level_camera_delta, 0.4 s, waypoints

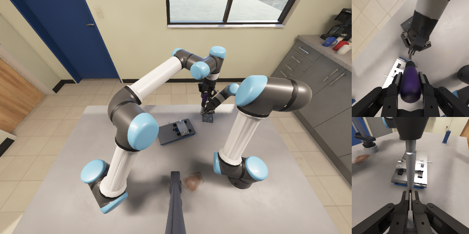R 218 732 591, -74 50 -45, -51 0 86, 3. L 198 542 580, 0 100 -1, 76 0 -65, 34. Camera 1616, 0 80 60, 100 0 0

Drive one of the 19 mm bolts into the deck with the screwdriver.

R500499500500500500497 L499501500499447500490
